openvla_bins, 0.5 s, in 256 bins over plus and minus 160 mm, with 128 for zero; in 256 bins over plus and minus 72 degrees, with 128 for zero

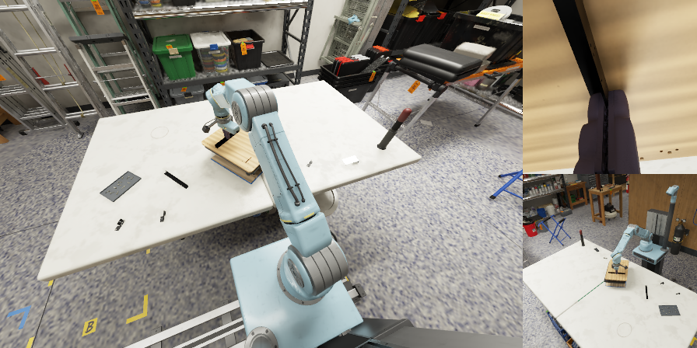R -168 -186 845, 0 61 79, -81 -47 36, 1. Base. Camera 675, 0 -62 -78

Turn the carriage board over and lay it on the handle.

131 124 134 127 128 128 0 128 128 128
